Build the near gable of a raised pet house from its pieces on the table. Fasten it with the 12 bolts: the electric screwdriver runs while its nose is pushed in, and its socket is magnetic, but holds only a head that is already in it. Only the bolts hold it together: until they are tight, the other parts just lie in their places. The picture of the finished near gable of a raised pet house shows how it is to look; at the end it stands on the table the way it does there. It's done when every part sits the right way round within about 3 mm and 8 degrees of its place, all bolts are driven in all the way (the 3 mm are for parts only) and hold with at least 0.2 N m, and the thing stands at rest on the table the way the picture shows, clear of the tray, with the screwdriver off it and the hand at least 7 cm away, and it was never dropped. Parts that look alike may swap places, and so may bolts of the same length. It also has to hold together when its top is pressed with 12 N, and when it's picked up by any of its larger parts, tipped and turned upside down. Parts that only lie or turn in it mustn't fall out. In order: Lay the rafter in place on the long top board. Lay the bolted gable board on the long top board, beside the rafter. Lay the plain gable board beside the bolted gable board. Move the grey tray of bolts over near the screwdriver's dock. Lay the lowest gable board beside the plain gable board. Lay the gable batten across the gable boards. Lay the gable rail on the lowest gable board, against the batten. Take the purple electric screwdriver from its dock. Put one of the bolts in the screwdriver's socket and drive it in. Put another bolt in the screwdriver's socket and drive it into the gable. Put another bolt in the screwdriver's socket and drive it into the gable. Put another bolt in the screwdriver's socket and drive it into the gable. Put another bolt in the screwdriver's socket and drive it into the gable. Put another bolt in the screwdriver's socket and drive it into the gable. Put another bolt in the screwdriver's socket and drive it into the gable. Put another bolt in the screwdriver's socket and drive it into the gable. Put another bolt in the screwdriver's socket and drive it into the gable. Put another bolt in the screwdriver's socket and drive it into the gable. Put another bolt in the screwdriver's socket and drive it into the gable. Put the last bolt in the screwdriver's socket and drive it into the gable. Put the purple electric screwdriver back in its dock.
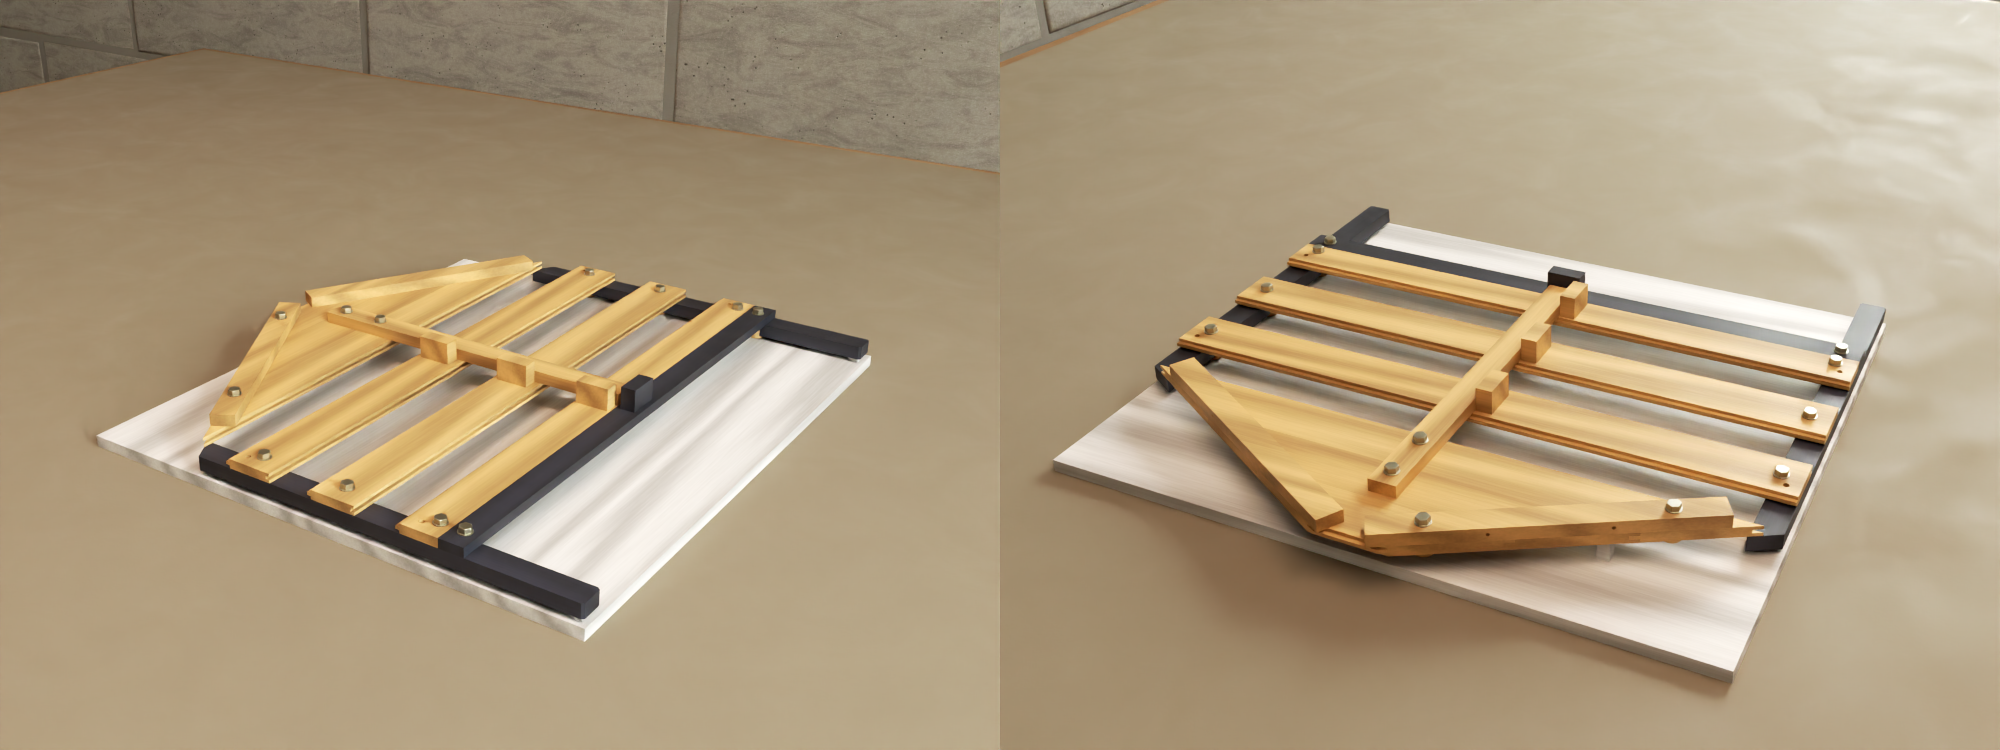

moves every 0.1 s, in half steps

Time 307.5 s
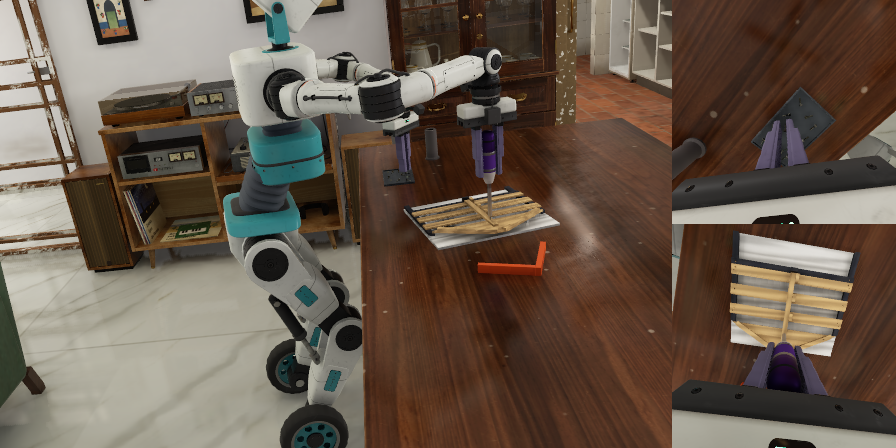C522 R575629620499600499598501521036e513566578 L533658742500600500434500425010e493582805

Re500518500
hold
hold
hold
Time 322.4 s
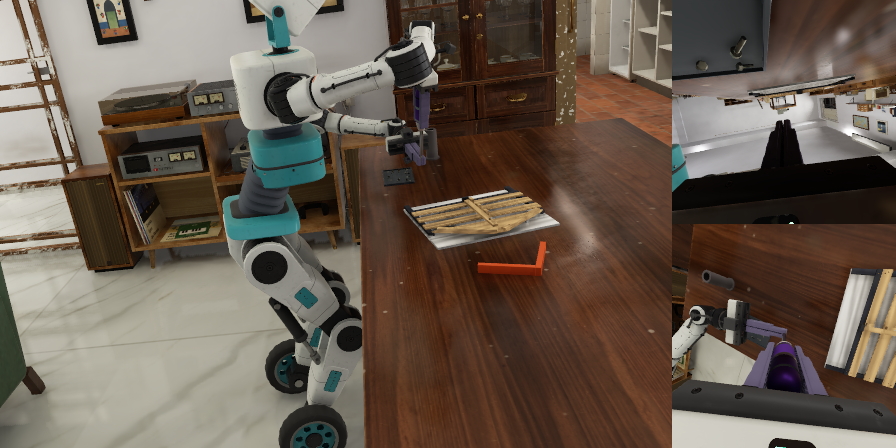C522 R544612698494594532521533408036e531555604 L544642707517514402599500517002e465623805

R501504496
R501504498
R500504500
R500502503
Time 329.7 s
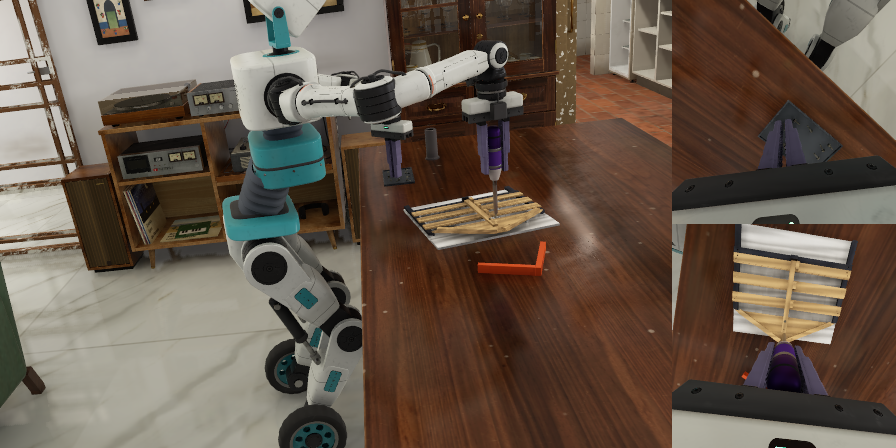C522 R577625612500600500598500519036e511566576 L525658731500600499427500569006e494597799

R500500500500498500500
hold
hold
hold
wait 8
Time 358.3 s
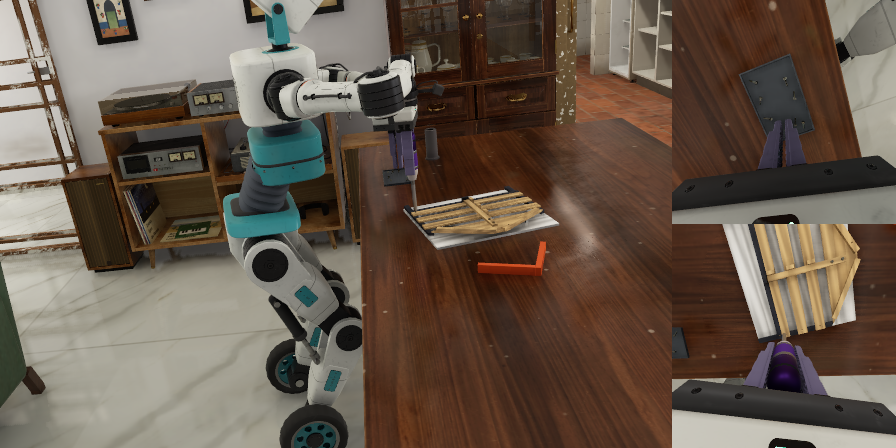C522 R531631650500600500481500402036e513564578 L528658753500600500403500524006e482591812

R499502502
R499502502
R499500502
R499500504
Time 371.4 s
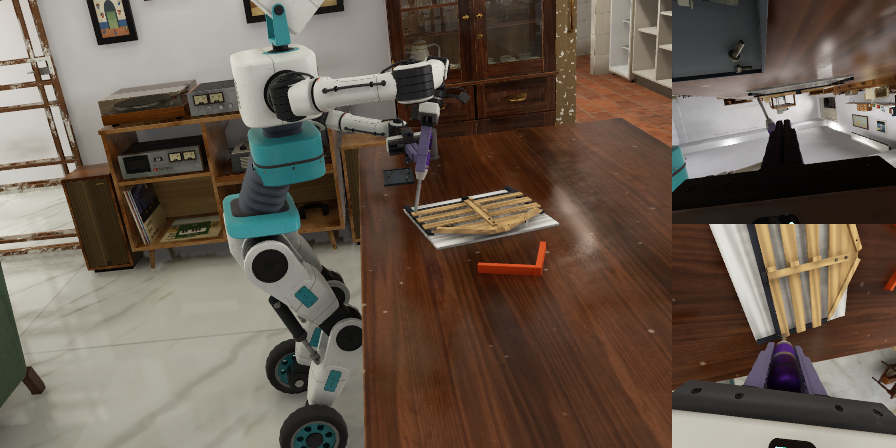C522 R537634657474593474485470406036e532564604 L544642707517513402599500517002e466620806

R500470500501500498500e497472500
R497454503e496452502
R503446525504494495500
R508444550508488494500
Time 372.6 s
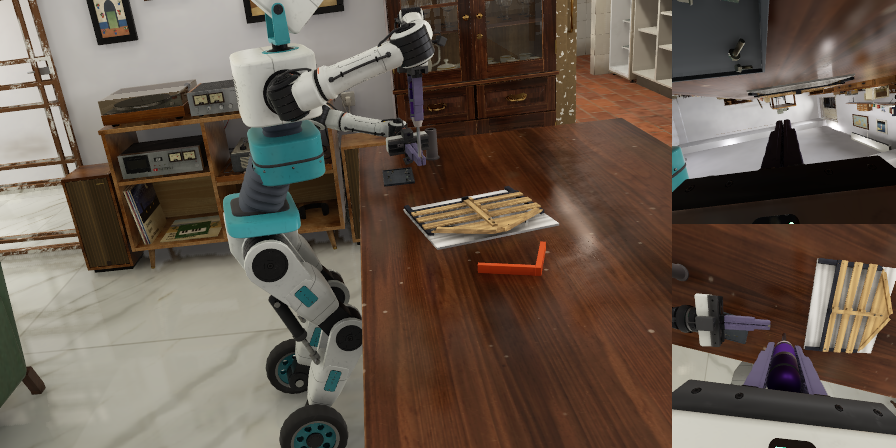C522 R542607700497600495516495401036e536548628 L544642707517513402599500517002e466619806

R509484564513486493500
R505504532508492496500
R502510510
hold
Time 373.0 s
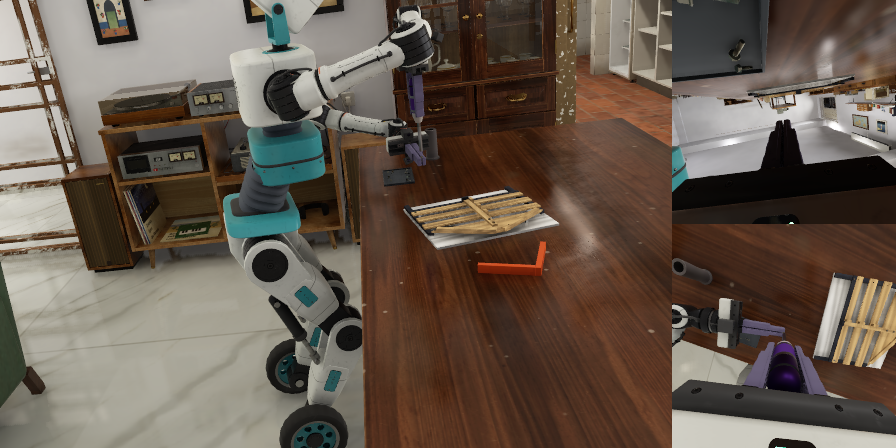C522 R543607707500600500521500402036e536548633 L544642707517513402599500517002e466619806

R498500499
hold
hold
hold
hold
R500498500
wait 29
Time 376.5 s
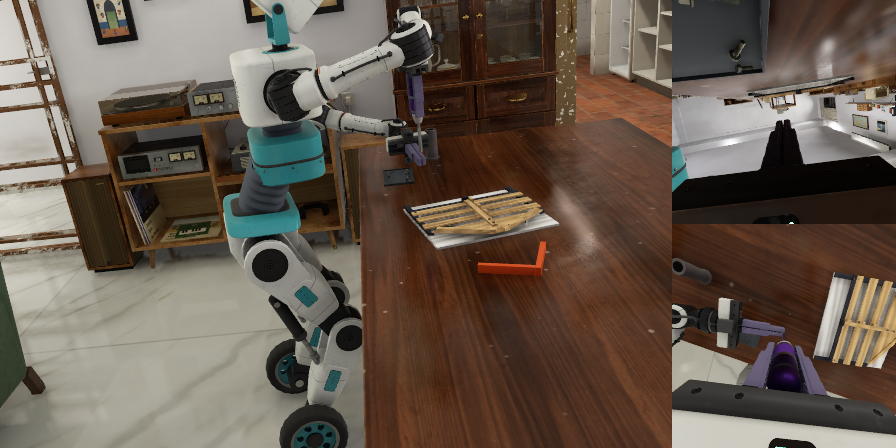C522 R543608707500600500521500402036e536548632 L544642707517513402599500517002e466619806

R500498497504500501500
R502500488514500501500
R504504480523500503500
R506508474527500504500
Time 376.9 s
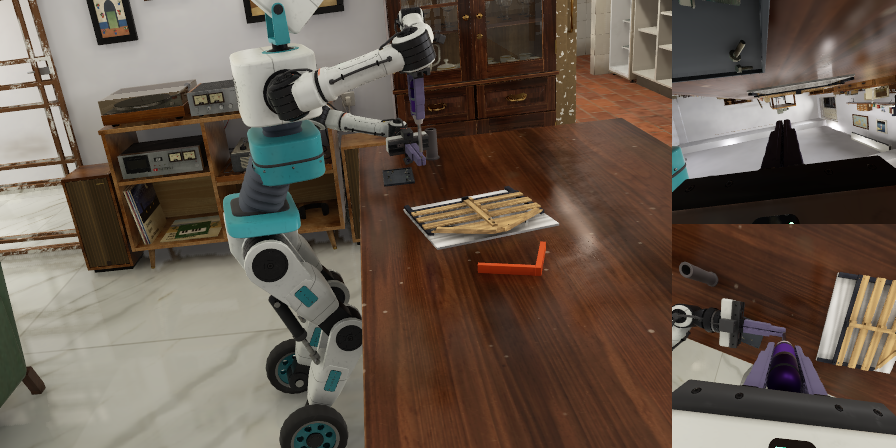C522 R543608704499600510521510403036e536551624 L544642707517513402599500517002e466619806

R504512473529500506500
R503514474529500506500
R502514478525500505500
R501510486516500503500
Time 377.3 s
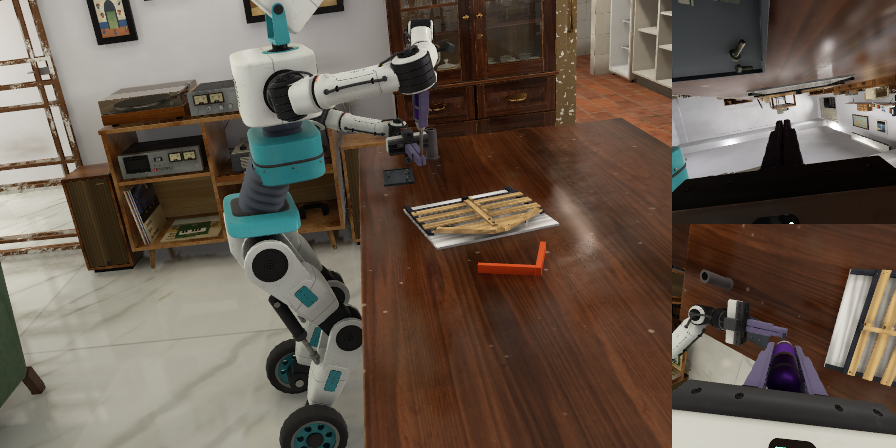C522 R544612699495595531520531407036e533560606 L544642707517513402599500517002e466619806

R501508493507500503500
R501506498
R501504498500500500500
R500504500
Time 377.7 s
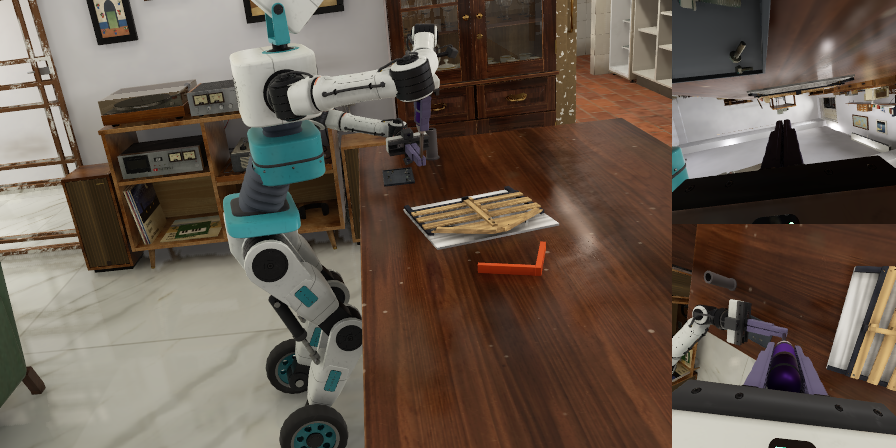C522 R545613698494594534520535408036e532562603 L544642707517513402599500517002e466619806

hold
R499502504
R498500509496500499500
R496496515487500497500
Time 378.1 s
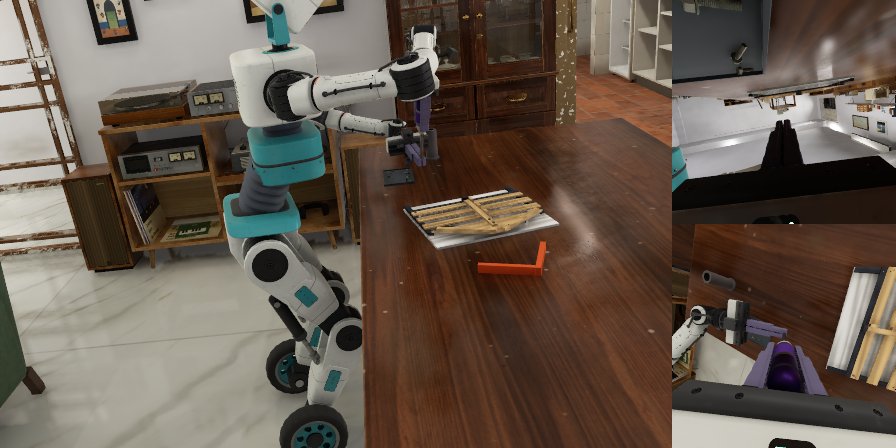C522 R545614699494594532520533408036e532562604 L544642707517514402599500517002e466619806

R495494522478496495500
R494496526474490494500
R494498526472476490500
R495498525473454489500e510470583
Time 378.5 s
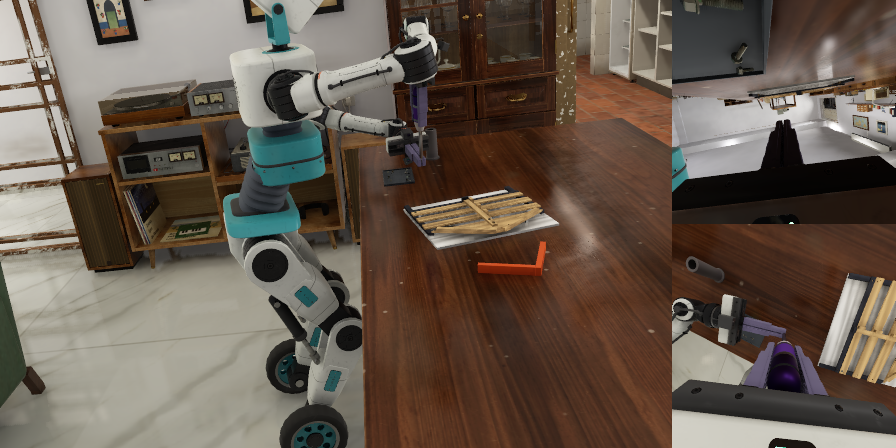C522 R544612704498599513530513406036e536555621 L544642707517514402599500517002e466619806

R496500520479438491500
R500500513487426494500
R501500506493420497500
R502500501498418499500
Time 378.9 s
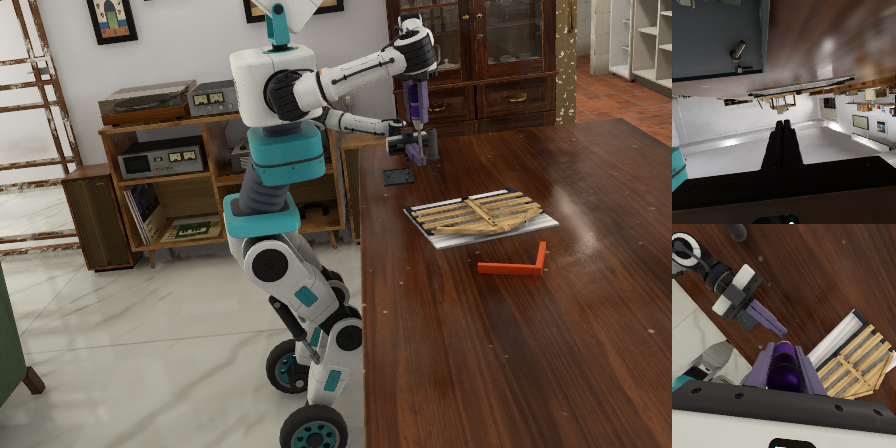C522 R543612707500600500575500434036e537553632 L544642707517513402599500517002e466619806

R502500501500420500500
R502500501500424500500
R502498501500430500500
R501498498500436500500
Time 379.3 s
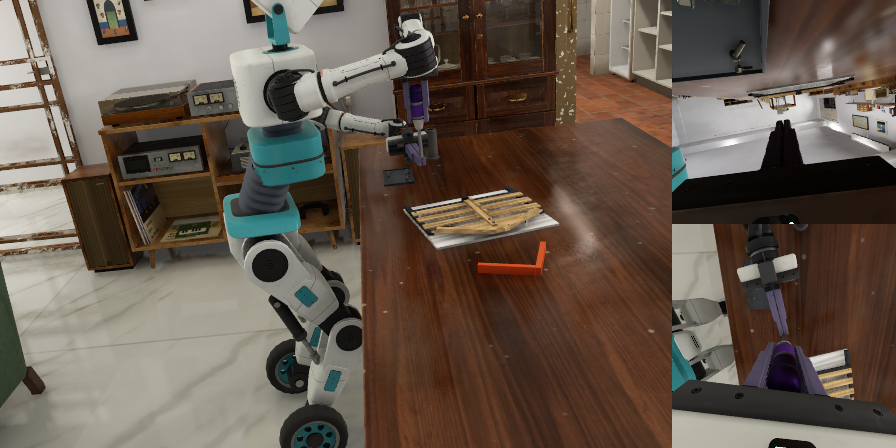C522 R544612707500600499599500486036e538555633 L544642707517513402599500517001e466619806

R500500500500452500500
R500498500500472500500
R500498500500488500500
R500498500
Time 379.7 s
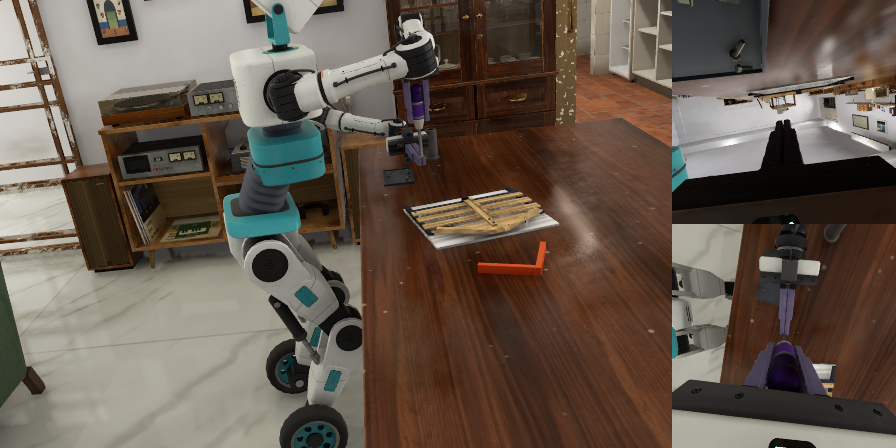C522 R544612707500600499599500511036e538556633 L544642707517513402599500517002e466619806

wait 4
R500496500
R500494500
hold
hold
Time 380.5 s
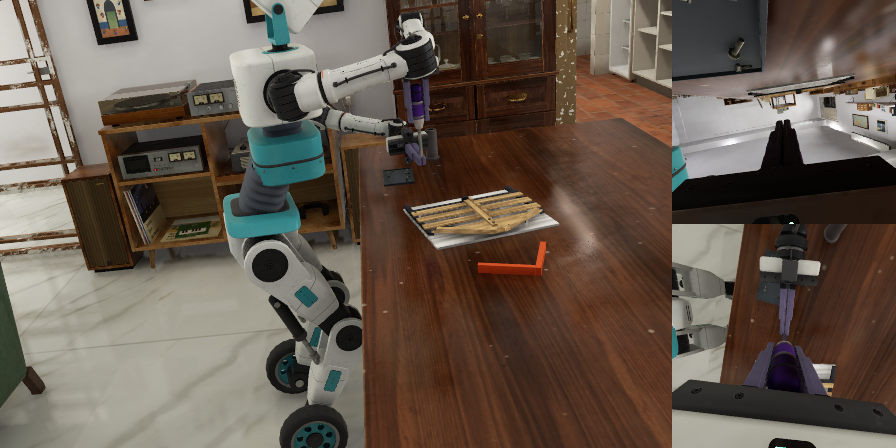C522 R544612707500600499599500511036e538556633 L544642707517513402599500517002e466619806

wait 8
L500502500502500501515
L500502500502500501510
hold
hold
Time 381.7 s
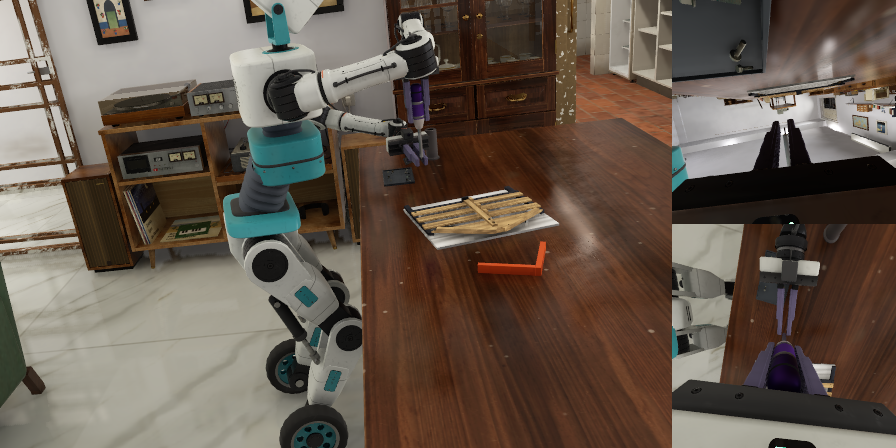C522 R544612707500600499599500511036e538556633 L544642707517513402599500517012e466619806

hold
R501488498502498501500 L498496509
R505476497 L495496519503500500500
R523480485500492500500 L495500525517498504500
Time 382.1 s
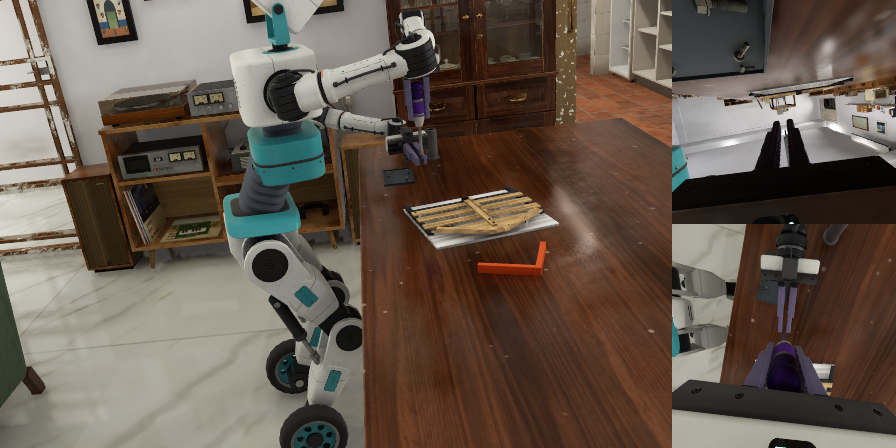C522 R544609707499600500599501511036e538555633 L543642709517514403599500517012e465618807

R544496468498482499500 L500506523536496506500
R563508454500472500500 L502512523549494509500
R577512447500466500500 L501514524558494514500
R581514442501466498500 L502514530563492515500
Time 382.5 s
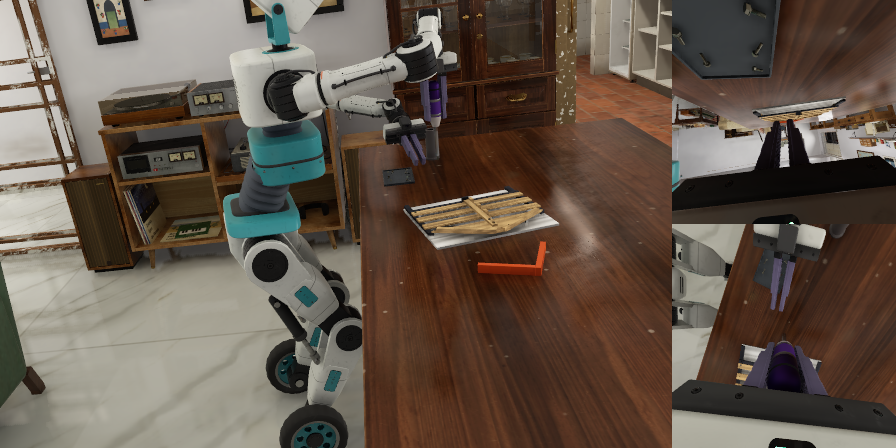C522 R557610698499600499595501530036e538557627 L543644714518548414598501521012e470602816

R582516438501464498500 L502512535563492515500
R583518436498464499500 L499506543563490518500
R583518439498464499500 L497500552562486519500
R584514442500464497500 L494492565559482520500
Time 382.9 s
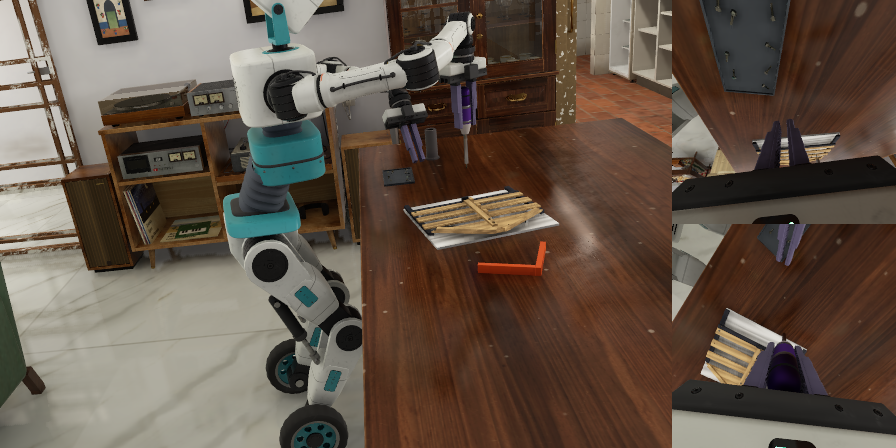C522 R575615684499600499584501555036e537560621 L543646723515583447596501529012e482584815

R585512440501464498500 L489482574556480520500
R583514439500464500500 L483476581553476520500
R583518439498464499500 L477472585549474522500
R575520445500466497500 L478474575539478522500
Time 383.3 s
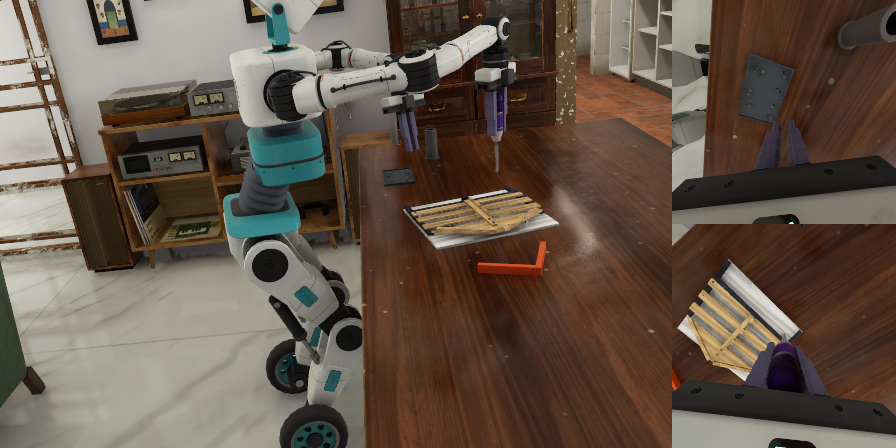C522 R594619671499600499566501575036e538562623 L540641741508599486589500546012e489572811

R564524456500472497500 L483480556529484518500
R544528471500482497500 L489490532517490511500
R522532489500492497500
R507522498 L497500500500500503500
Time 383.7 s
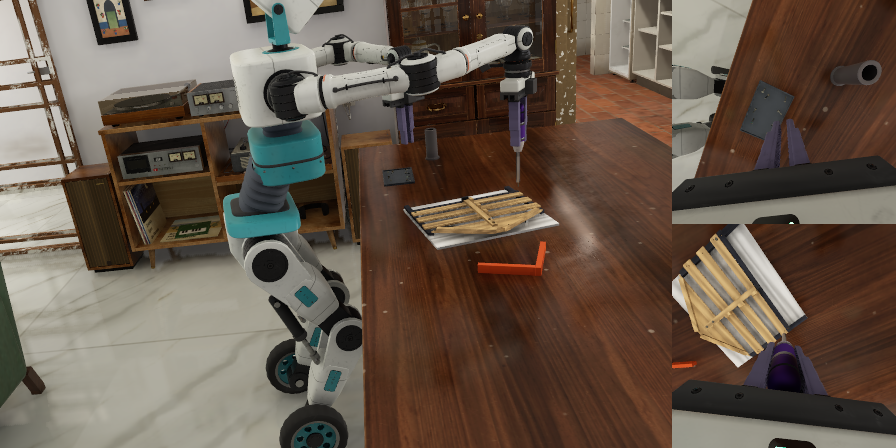C522 R604625664500600500554500584036e539565627 L538638749500600500585500553012e491568808

R502508501498498499500 L498500499
hold
R499496502
hold
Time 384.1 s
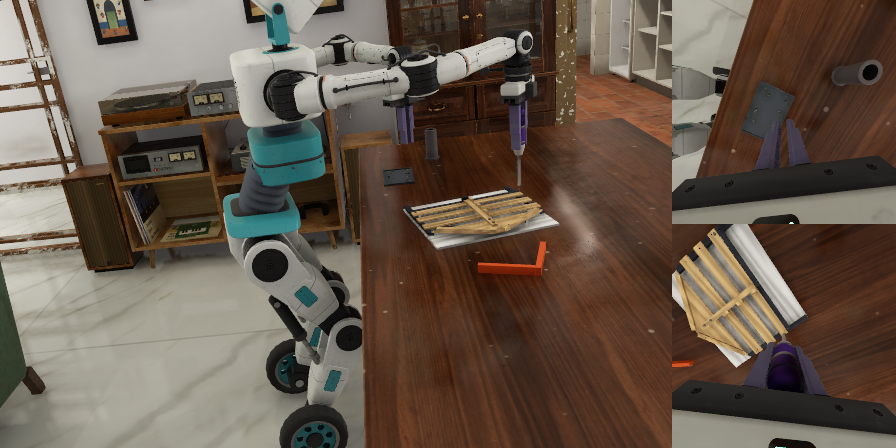C522 R604627664500600499554501584036e539565627 L538638749499600500585501553012e491568808

hold
hold
hold
hold
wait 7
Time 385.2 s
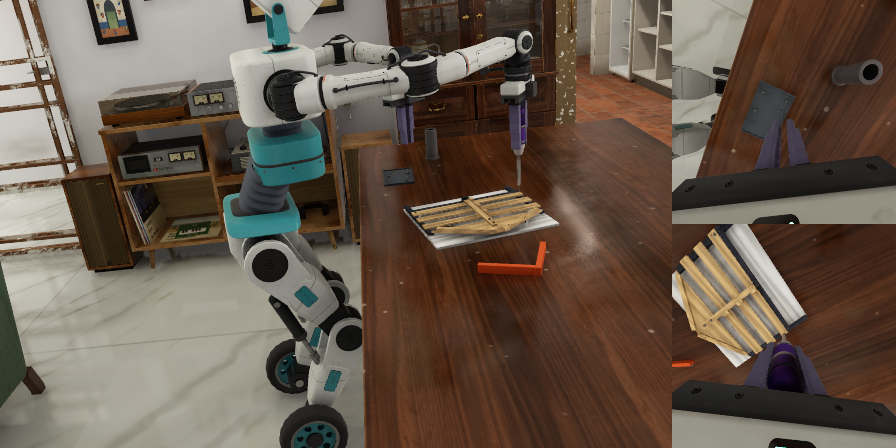C522 R604627664500600499554501584036e539565627 L538638749499600500585501553012e491568808

R499500502
R495502503
R493504505
R495506503
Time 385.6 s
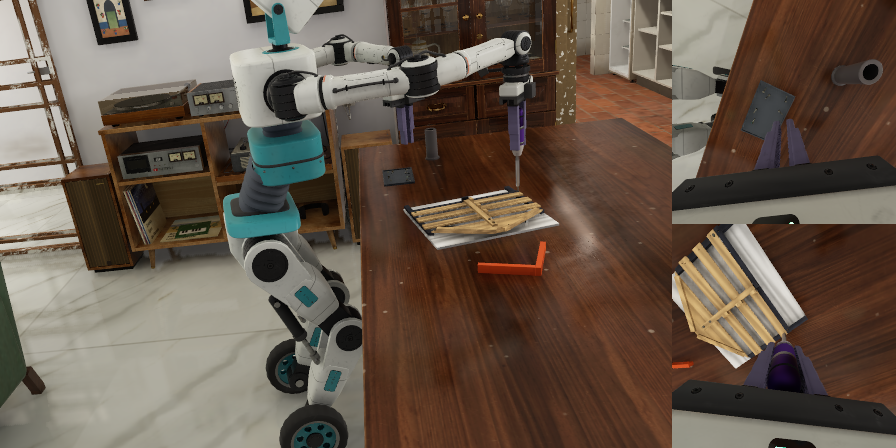C522 R603627665500600499554501584036e539566626 L538638749499600500585501553012e491568808

R496506502
R499504502
R500504500
hold
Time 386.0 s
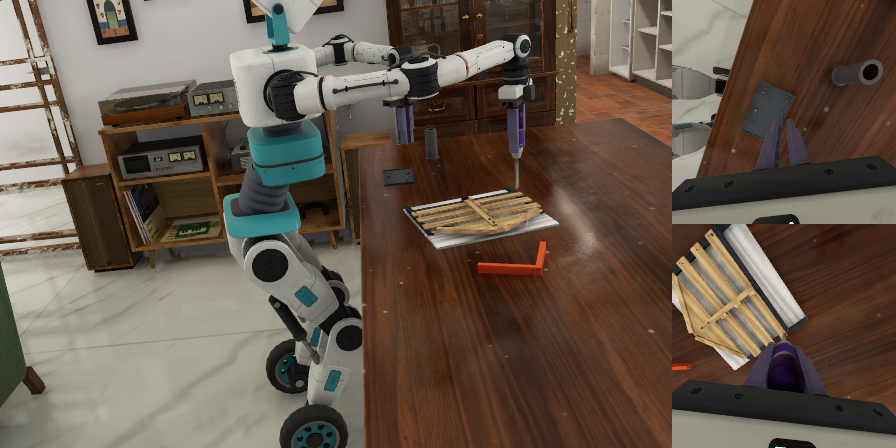C522 R603629665500600499554501584036e539567626 L538638749499600500585501553012e491568808

R500502500
R500504500
R500504500
R500502500
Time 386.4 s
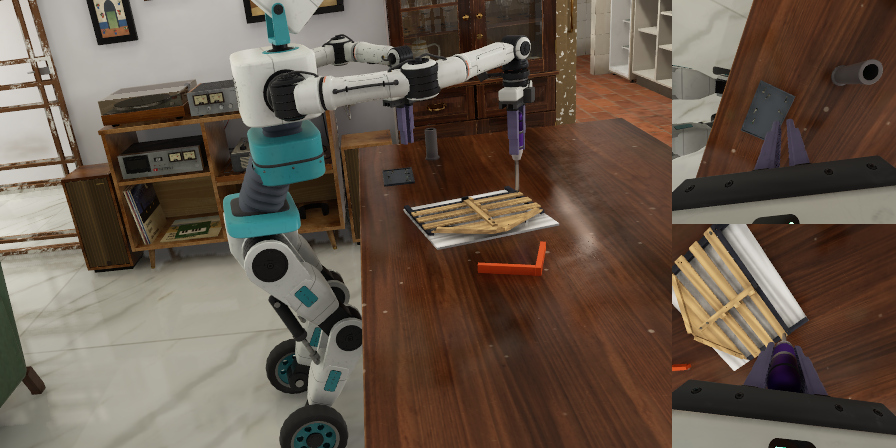C522 R603630665500600499554501584036e539567626 L538638749499600500585501553012e491568808

R499502502
R499502502
R500502500
R500502500
